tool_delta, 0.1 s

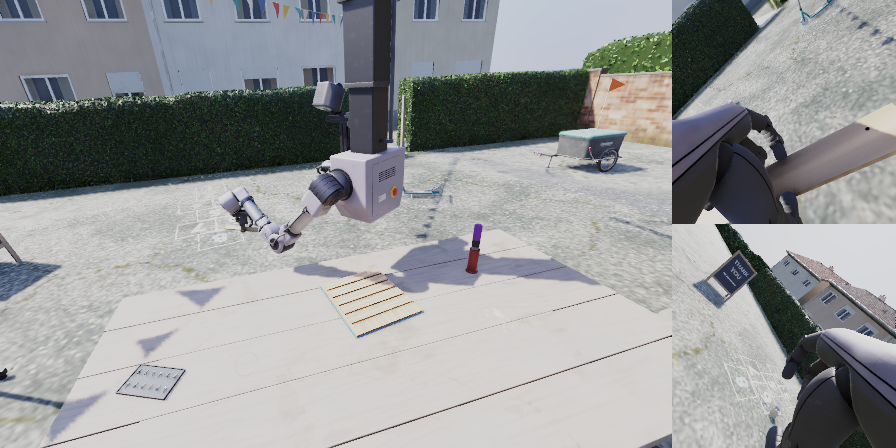R -103 534 1981, -31 85 42, -84 -45 31, 31, tips 15 15 110, 24 79 111, 5 43 74, -11 40 66, -27 38 60. L -489 650 1423, 0 100 1, -11 1 -99, 19, tips 15 -23 109, 23 -70 109, 5 -45 63, -12 -43 56, -28 -40 51. Base. Camera 734, -2 41 91, 100 5 0

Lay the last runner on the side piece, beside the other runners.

R500500500500500500501t500500500i500500500m500500500r500500500l500500500 L500500500500500500485t503485495i499514494m500500500r500501500l500500500 B493498505
